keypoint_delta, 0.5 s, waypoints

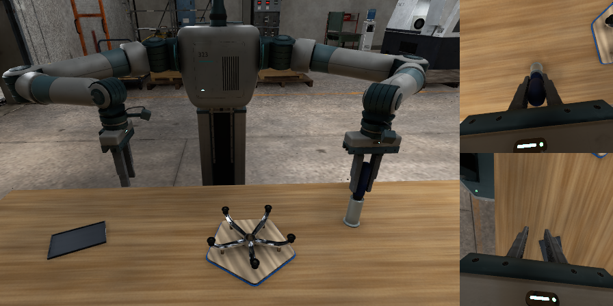R -313 438 687, 1 100 0, 2 0 -100, 40. L 369 452 647, 0 100 -1, -100 0 -2, 31. Camera 586, -1 46 89, 100 1 0

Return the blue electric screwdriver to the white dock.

R500500500 L500504500475500500525500501
